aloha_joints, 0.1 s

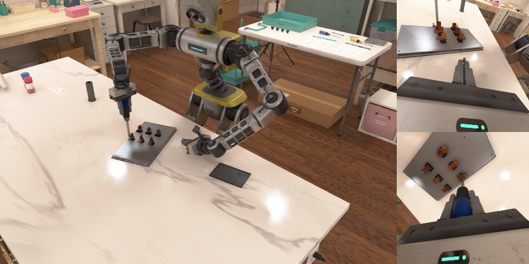R joints 89 31 -91 92 -90 88 -26, 472 -111 928, 0 1 -100, 100 -5 0, 31. L joints 59 61 -100 92 -17 52 -120, 361 149 820, -8 -94 -33, -100 9 0, 2. Torso joints 393. Base. Camera 1246 1035 1683, -62 -56 -54, -67 74 0
[1.036, 1.069, -1.747, 1.610, -0.292, 0.907, -2.101, 0.02, 1.557, 0.533, -1.588, 1.605, -1.578, 1.539, -0.449, 0.28, 0.393, 0.000, 0.000, 0.000]

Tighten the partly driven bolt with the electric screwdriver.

[1.035, 1.069, -1.747, 1.609, -0.292, 0.908, -2.101, 0.00, 1.594, 0.528, -1.563, 1.609, -1.546, 1.578, -0.439, 0.00, 0.394, 0.000, 0.000, 0.000]
